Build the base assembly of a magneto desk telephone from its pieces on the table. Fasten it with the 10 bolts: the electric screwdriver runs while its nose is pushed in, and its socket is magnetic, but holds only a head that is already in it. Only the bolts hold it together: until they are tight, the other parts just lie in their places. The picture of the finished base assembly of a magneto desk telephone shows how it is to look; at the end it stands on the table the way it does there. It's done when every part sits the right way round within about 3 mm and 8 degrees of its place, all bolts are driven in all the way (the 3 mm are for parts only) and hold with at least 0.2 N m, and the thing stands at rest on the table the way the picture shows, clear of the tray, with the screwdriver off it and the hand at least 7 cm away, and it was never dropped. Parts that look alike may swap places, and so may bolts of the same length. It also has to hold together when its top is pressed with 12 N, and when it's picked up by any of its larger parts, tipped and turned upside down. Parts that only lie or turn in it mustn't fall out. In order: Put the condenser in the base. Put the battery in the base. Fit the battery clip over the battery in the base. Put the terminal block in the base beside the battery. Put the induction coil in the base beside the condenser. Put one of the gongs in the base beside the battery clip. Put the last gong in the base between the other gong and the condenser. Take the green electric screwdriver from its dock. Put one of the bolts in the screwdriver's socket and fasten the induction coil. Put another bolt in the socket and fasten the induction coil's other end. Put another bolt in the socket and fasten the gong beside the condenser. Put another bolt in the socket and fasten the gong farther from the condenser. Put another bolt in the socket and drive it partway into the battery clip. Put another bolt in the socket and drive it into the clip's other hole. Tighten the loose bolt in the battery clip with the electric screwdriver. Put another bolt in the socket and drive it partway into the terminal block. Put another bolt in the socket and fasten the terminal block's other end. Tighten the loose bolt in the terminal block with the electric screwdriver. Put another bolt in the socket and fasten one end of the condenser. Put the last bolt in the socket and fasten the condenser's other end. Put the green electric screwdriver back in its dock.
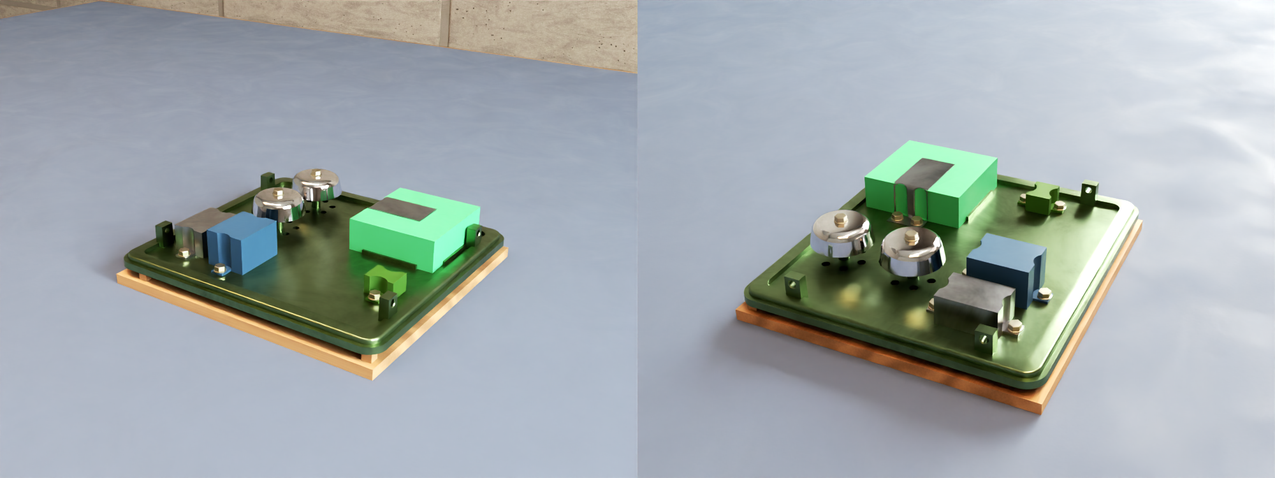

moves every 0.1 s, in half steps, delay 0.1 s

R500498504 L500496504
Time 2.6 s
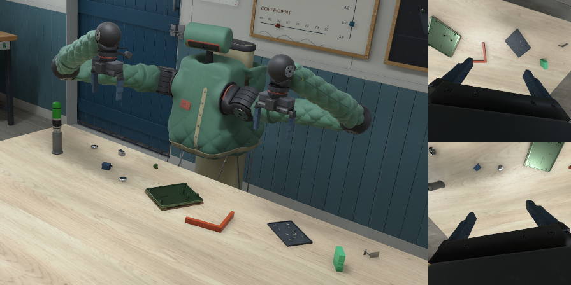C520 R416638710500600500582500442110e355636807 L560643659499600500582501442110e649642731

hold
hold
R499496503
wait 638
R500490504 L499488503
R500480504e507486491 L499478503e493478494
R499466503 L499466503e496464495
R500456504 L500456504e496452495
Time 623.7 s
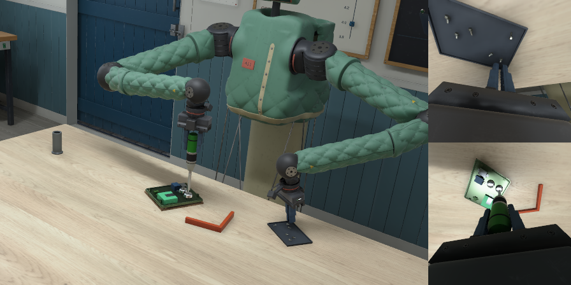C520 R496674687500600500595500469036e409635777 L588722660519598509458500591007e696624672

R500500506
hold
R499496503
hold
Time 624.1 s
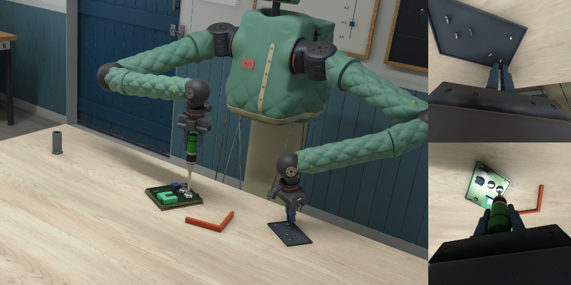C520 R496675688500600500595500469036e409636778 L588722660519598509458500591007e696624672

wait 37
R501496502
R501498502
R501500504
R501502504
R500502504
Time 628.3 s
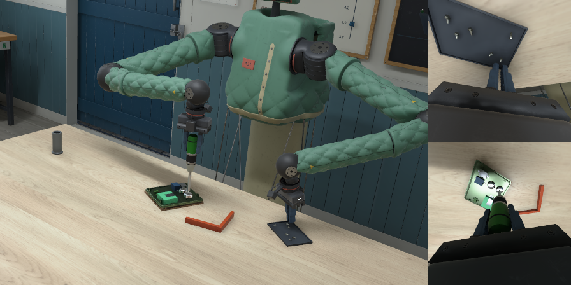C520 R496676688500600500595500469036e409636778 L588722660519598509458500591007e696624672

R499500503
R499500503
hold
R501498504
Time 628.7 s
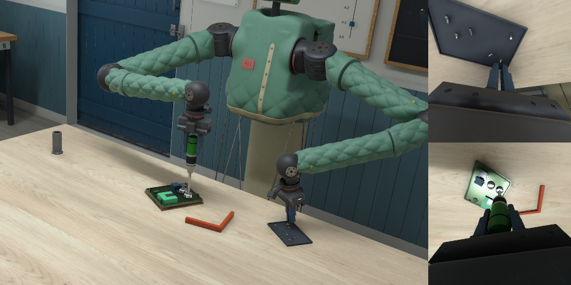C520 R496677688500600499595500469036e409637778 L588722661519598509458500591007e696624672

R501498504
R500500504
R499500503
R499498503
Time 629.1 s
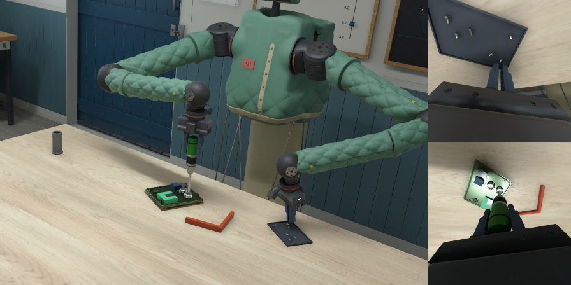C520 R497677688499600499595500469036e409637778 L588722661519598509458500591007e695624672

hold
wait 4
R499496503
hold
hold
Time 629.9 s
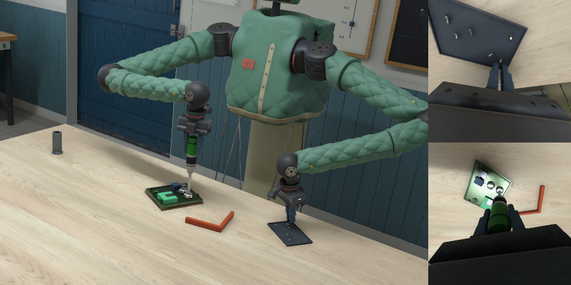C520 R496677688500600499595500469036e409637778 L588722661519598509458500591007e695624672

hold
hold
Re531584503
hold
R501502504
